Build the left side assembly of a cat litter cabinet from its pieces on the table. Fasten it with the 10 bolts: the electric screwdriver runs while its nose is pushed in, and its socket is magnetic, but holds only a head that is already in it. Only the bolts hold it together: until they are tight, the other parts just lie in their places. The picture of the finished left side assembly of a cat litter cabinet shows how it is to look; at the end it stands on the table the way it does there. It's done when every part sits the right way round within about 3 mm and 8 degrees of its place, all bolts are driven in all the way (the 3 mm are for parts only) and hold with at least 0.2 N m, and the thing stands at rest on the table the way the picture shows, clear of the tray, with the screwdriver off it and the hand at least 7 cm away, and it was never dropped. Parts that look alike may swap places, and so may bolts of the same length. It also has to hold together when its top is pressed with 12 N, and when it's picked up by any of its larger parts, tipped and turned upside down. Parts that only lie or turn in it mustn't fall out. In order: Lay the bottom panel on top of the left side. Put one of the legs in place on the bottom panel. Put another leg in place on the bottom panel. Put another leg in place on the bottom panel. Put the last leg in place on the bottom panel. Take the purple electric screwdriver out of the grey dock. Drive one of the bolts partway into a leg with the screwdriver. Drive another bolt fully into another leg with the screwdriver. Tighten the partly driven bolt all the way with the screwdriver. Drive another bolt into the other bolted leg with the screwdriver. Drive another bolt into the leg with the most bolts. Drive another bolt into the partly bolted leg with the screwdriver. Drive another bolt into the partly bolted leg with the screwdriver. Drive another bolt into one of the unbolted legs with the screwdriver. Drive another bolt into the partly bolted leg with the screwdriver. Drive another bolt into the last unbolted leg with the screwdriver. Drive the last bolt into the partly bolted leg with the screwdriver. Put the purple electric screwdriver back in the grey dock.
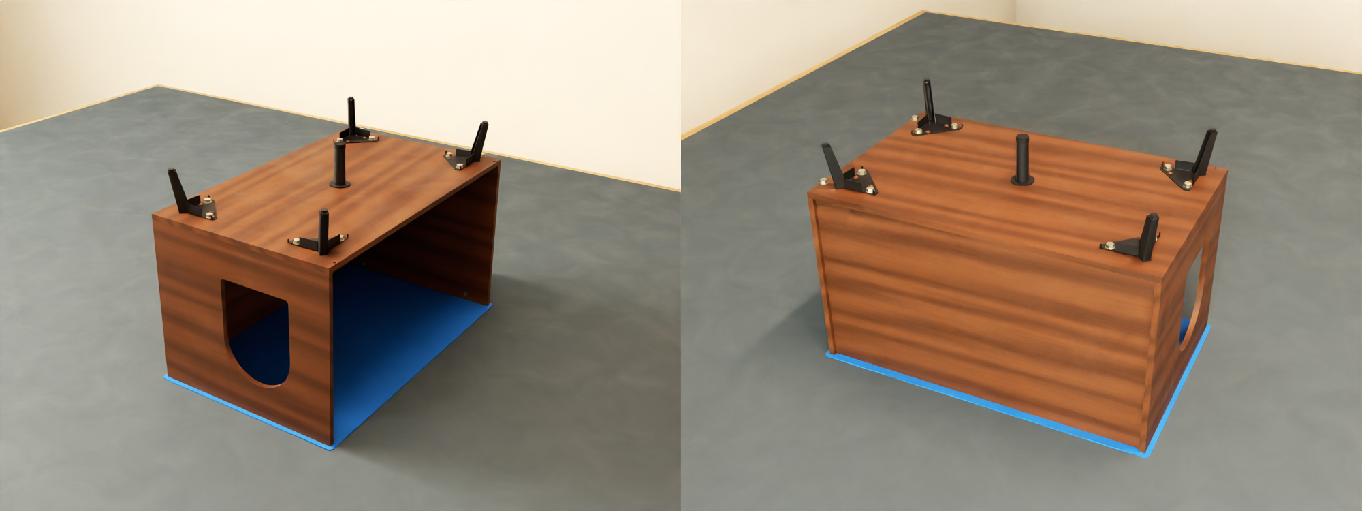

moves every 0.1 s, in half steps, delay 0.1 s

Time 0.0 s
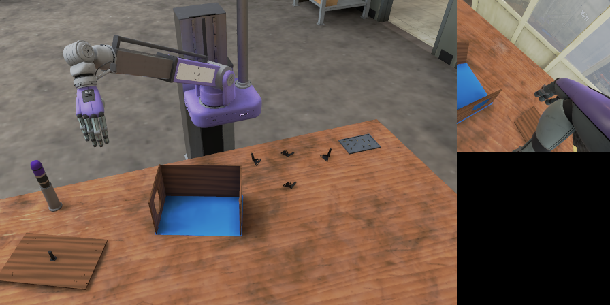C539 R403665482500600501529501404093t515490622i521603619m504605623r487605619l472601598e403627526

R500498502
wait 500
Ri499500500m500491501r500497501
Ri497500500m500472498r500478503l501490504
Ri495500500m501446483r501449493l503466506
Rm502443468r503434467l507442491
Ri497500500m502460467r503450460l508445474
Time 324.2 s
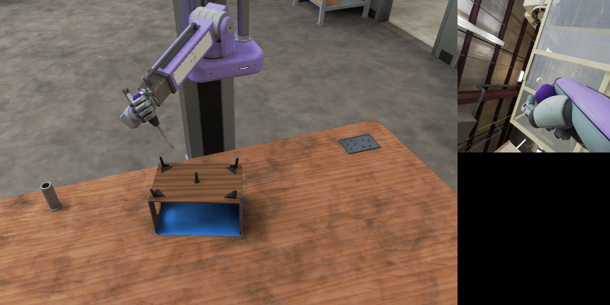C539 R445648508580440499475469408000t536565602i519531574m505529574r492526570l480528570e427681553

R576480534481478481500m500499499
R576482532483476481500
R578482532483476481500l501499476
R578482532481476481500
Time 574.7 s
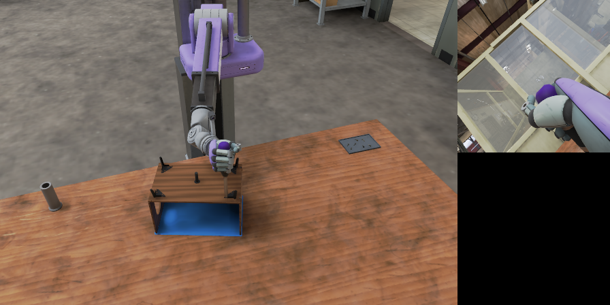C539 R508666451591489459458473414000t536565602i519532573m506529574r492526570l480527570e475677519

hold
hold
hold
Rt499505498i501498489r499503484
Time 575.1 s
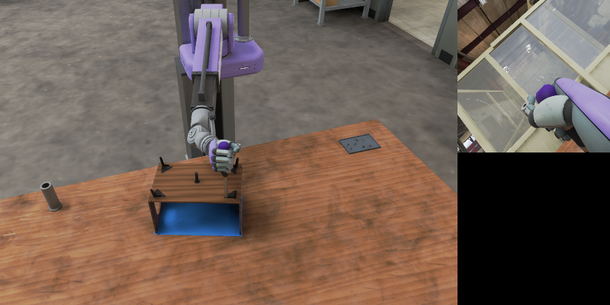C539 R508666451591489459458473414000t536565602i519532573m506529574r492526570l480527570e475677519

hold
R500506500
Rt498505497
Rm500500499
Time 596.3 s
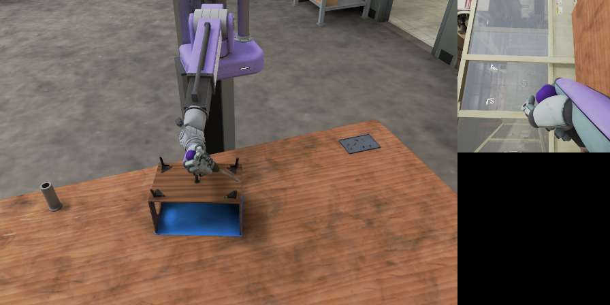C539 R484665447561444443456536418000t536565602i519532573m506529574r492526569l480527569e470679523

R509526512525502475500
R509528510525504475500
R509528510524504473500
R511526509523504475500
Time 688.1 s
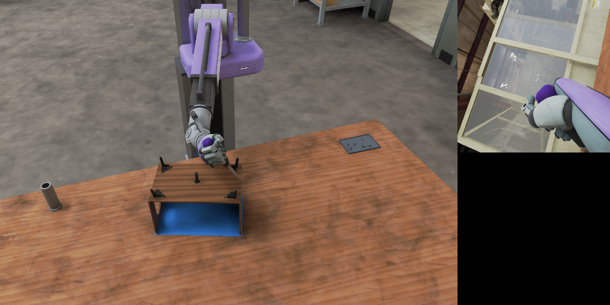C539 R500660458579451462459503409000t536565602i519531574m506528574r491526569l480527569e476680527

R582514562494482506500
R580516566494482506500m499501499r500503484
R580516568494482508500
R580514568492482508500
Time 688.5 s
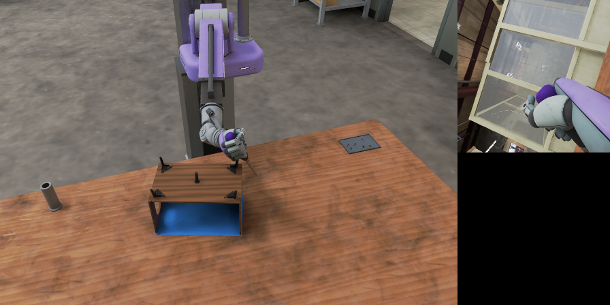C539 R517664471584453474469499405000t536565602i519531574m505529574r491526569l480527569e485683536

R584516569492480508500
R584516567494480508500i501499490
R582516566494480508500
R584516563494480508500m501500499
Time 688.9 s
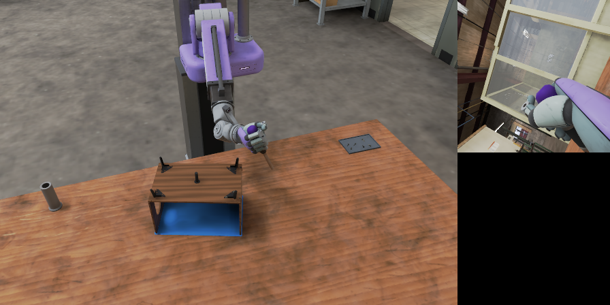C539 R535668486589457487482493402000t536565602i519531574m505529574r492526569l480527569e495686543

R586516561494480508500
R588516561494482508500
R588518561494482508500
R586518561494482508500
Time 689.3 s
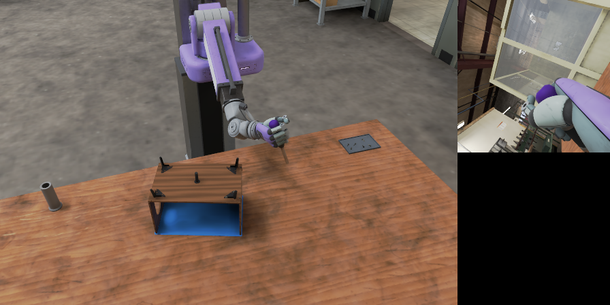C539 R553672499592461499495489401000t536565602i519531574m506529574r492526569l480527569e505688549

R583518559494482508500m500499498r500503484
R584520561494482508500
R586522563494482508500i502499489
R582522566494484508500
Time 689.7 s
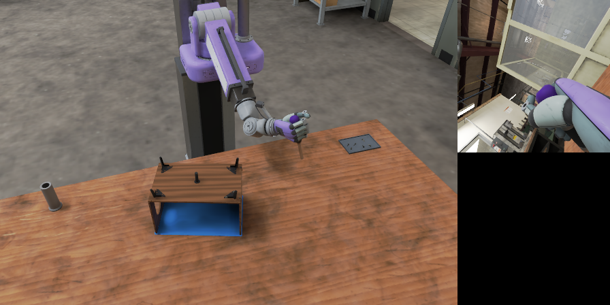C539 R571677512593465512507485401000t536565602i519531574m506529574r492526569l480527569e516691555

R580520568492484508500m500500499
R580516568492482508500
R582516566494482508500
R582516564494484506500
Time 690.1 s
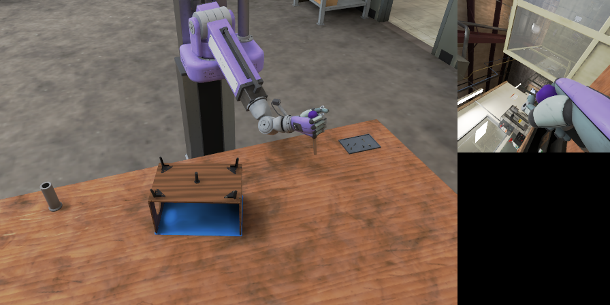C539 R588681526592470524519482404000t536565602i519531574m506529574r492526569l480527569e528693561

R582518564494484506500i501499489
R582518562492482508500
R583520559492482508500l502500484
R585520559492482508500
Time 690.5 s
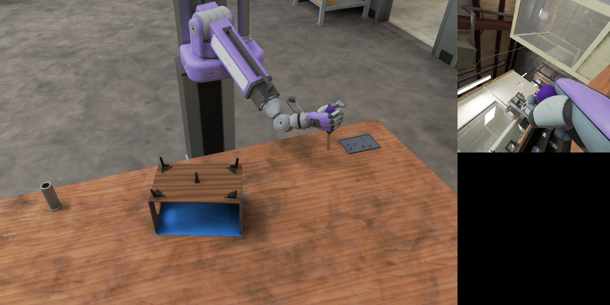C539 R605686539590475536531479407000t536565602i519531574m506529574r492526569l480527569e540696565

R583520557494482506500
R583520557494482506500l503500484
R585520559492484508500
R588520561492484508500
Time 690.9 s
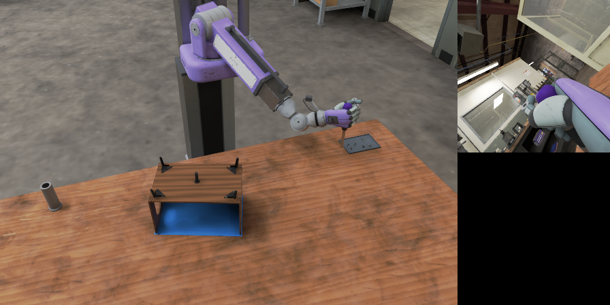C539 R623691552585479548543477413000t536565602i519531574m506529574r492526569l480527569e555699568

R586518561492484506500
R581518558492484506500i500500489m499501499
R571516552494486506500
R561516547494488506500
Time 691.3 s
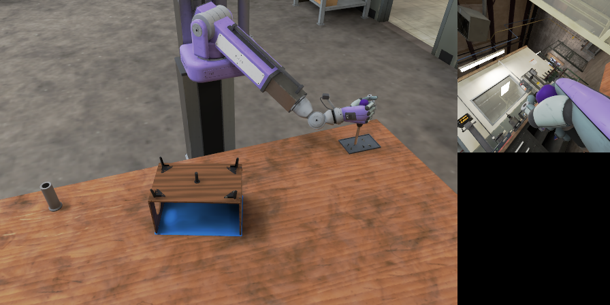C539 R640695564580485558553474419000t536565602i519532573m505529574r492526569l480527569e569702572

R548518539494490504500m500500499
R532518526496494502500i501499490
R519520517498496502500
R506518508
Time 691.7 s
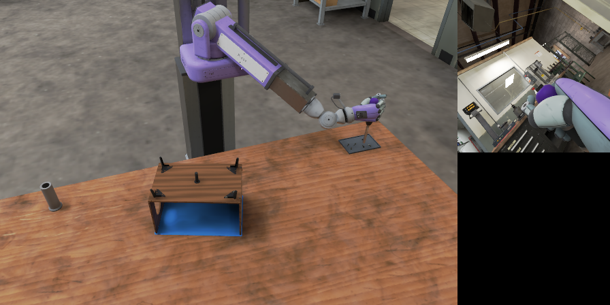C539 R649699572577487563558474423000t536565602i519532573m505529574r492526569l480527569e577706574

R502514502l504500483
R498506500498500502500
Rm501500499
hold
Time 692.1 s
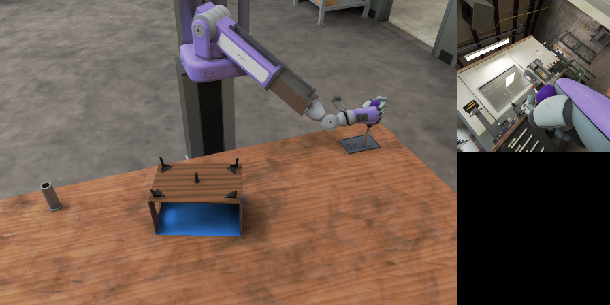C539 R650703572577488563559474424000t536565602i519532573m505529574r492526569l480527569e577707574

Rl503500483
hold
Rm500499499
hold
Rl503500484
hold
hold
hold
hold
Ri502499490m500500498
hold
hold
Ri501499490
hold
hold
Rm499501499
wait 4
Rt498503498
Rm501500499
hold
hold
Rr501503484
hold
R498500500t498504498m500499499
R498502500i500499490
R498502500r500503484
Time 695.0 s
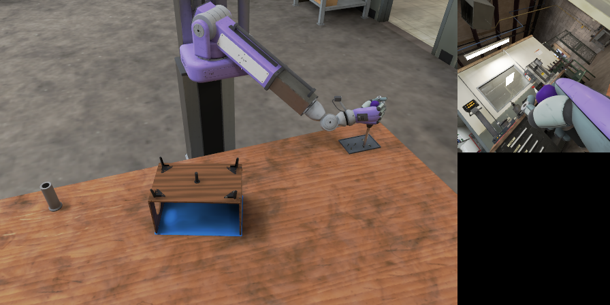C539 R650703572577488563559474424000t536565601i519531573m506529574r492526569l480527569e577708574

R496500500
R496500498
R496502498
hold
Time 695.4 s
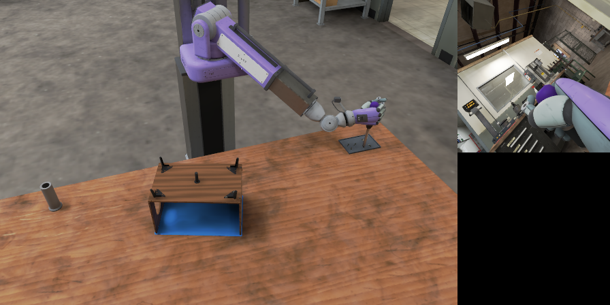C539 R650704572577488563559474424000t536565601i519532573m506528574r492526569l480527569e577709574

hold
R498498500r499503484
Rm499500498
Ri501498491
R498498500
hold
R496498500m500501499
R496500500i501499490
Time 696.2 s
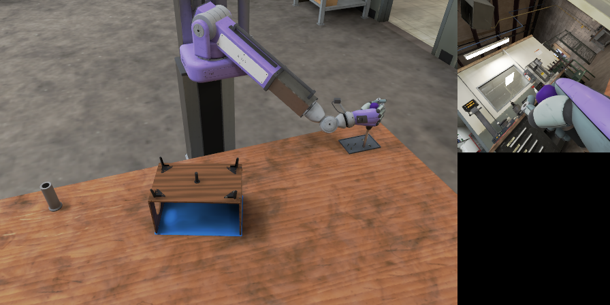C539 R650705572577488563559474424000t536565601i519531574m505529574r491526569l480527569e577709573

Rt499505498m501501499
R498496500
hold
Rr500503484
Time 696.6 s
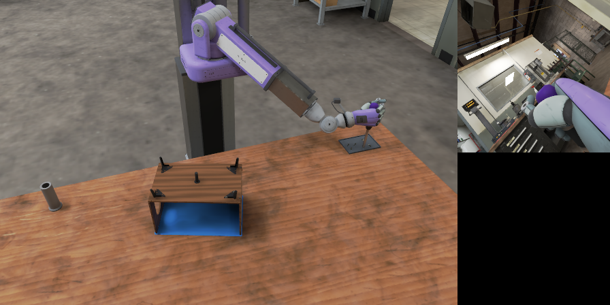C539 R650705572577489563559474424000t537565602i519531574m506529574r491526569l480527569e577709573

Rm500500498
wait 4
Rt498505496m500499499
hold
hold
R500498502
R500500504498498500500t498504498
R498500506498496500500
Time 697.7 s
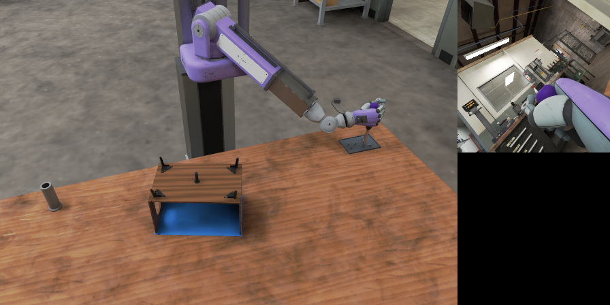C539 R650705572576489563559474424000t536566601i519531574m506528574r492526569l480527569e577709573

R495500510500492500500
R491498519500484500500
R487498525500478500500
R485498527500476500500m500500499
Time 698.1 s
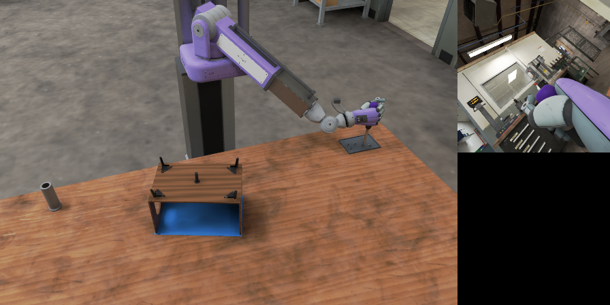C539 R649705575571489570565473429000t536566601i519531574m506528574r492526569l480527569e577709572

R483498527500476500500
R479498525500474500500
R477498523502474500500
R475498519502474500500t497504498
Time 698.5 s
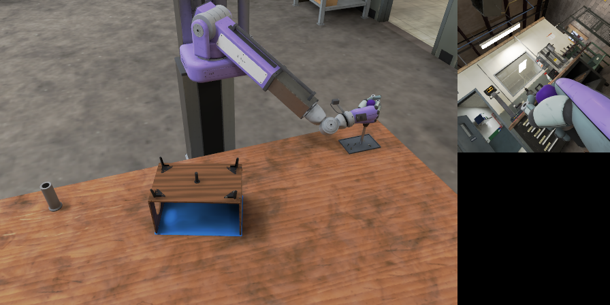C539 R645705581558490581577473442000t536566601i519531574m506529574r492526569l480527569e577709569

R473498518500474500500m500501498
R471498516500474500500
R471498514500474500500i501500490
R469498512500476500500
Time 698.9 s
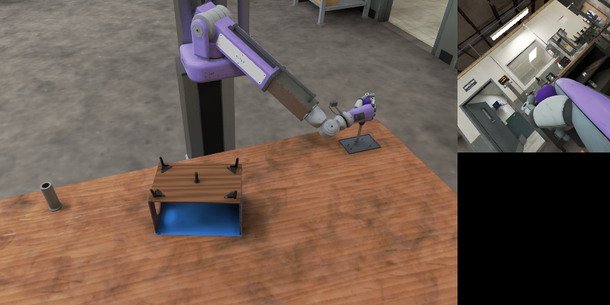C539 R639705585543489590586474456000t536566601i519531574m506529574r492526569l480527569e576709565

R468498508500478500500
R470498506500478500500
R470498506500480500500
R470498506500482500500
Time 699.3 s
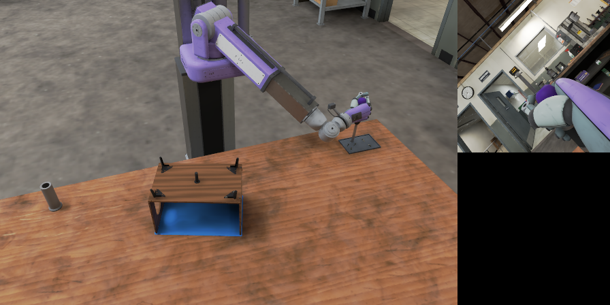C539 R632705587528490595592474470000t536566601i519532573m506529574r492526569l480527569e576709561

R470498504500482500500
R470498500500482500500m499500499
R470498500500482500500l502500484
R472498500500484500500m500499499
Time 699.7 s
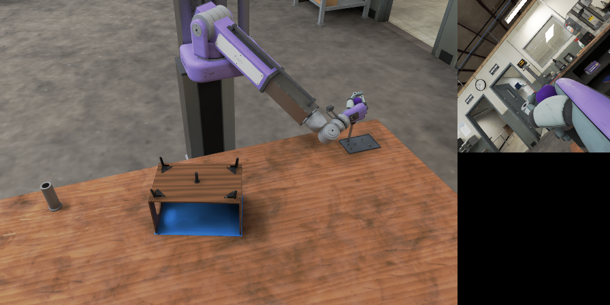C539 R626705587516489598595474482000t536566601i519532573m505529574r492526569l480527569e575709558

R476498499500486500500t498504498i501499490
R478498499500488500500l503500484
R482498499500490500500
hold
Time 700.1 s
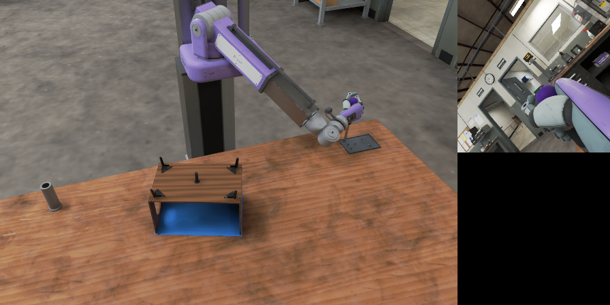C539 R621705587507489599596474491000t536565602i519532573m505529574r492526569l480527569e574709555

hold
Rm500500499
hold
hold
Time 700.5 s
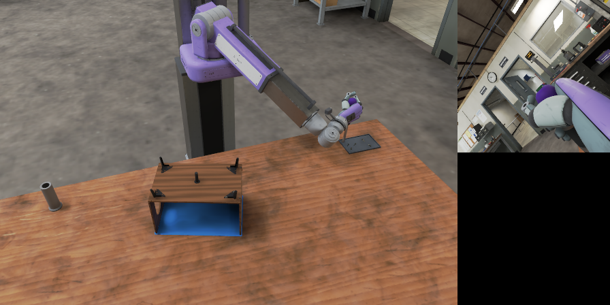C539 R620705587505489599596474492000t536565602i519532573m505529574r492526569l480527569e575709555

hold
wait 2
Rt499503498
Rl503500483
hold
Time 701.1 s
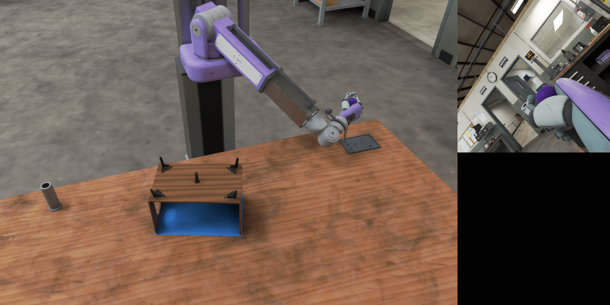C539 R620705587505489599596474492000t536565601i519532573m505529574r492526569l480527569e575709555

hold
hold
Rm500501499
hold
Rt498504498
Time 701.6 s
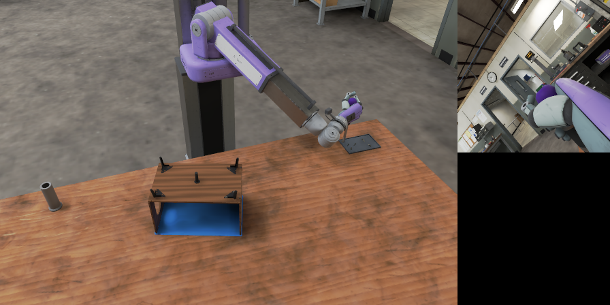C539 R620705587505489599596474492000t536565601i519532573m505529574r492526569l480527569e575709555

Ri501498491
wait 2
Rm500500499
Rr500503485
hold
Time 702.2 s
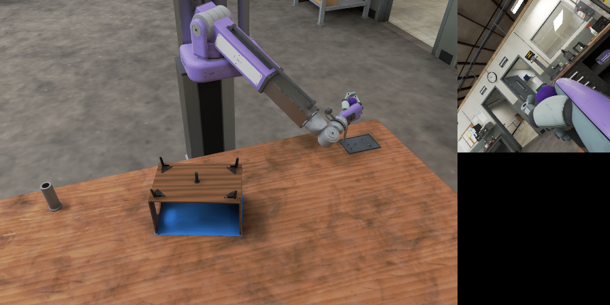C539 R620705587505489599596474492000t536565601i519531574m505529574r492526569l480527569e575709555

hold
Ri500499490m500499498
Rl504500483
hold
hold
Rl503500483
hold
Rm501500499
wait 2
R498488500t497504498m500500499
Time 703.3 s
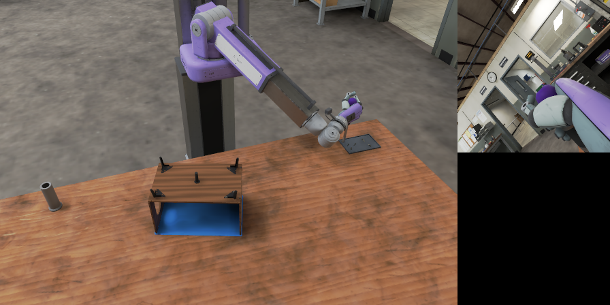C539 R620705587505489599596474492000t536565601i519531574m506529574r492526569l480527569e575709555

R500478500l503500484
R506476494502502504500i501499490
R513484487503504510500
R521494481505508518500
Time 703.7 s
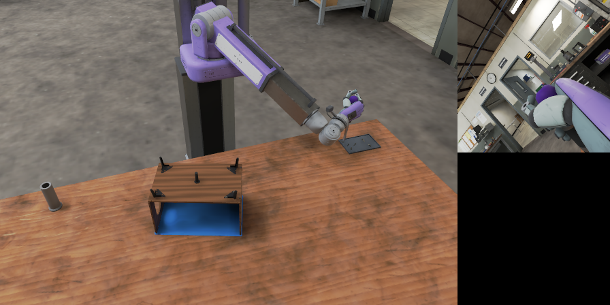C539 R622701586507488599597477491000t536565602i519531574m506529574r492526569l480527569e575706555

R527502476507512524500t498505498
R532508470510514528500
R536510464510514530500r500503484
R540512462510516532500
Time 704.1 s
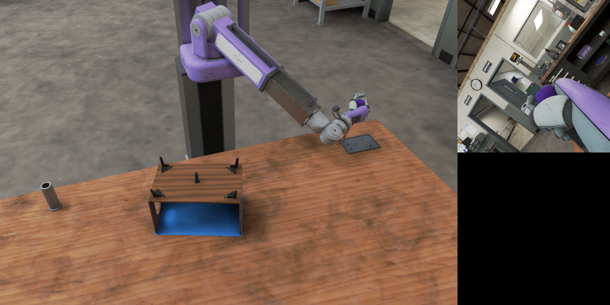C539 R629703579518483597598497482000t536565602i519531574m506529574r492526569l480527569e576705552

R542514464512516531500m499500499
R544516463512516531500
R544518463514516529500
R542520462514518529500
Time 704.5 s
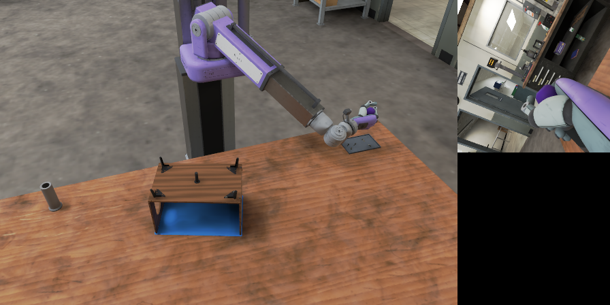C539 R639707571531480593594520472000t536565602i519531574m505529574r492526569l480527569e579705549

R544522461514518529500i502499490
R542522462514518529500l502500484
R538524466514518529500t498505496
R536524468514520529500m501500499
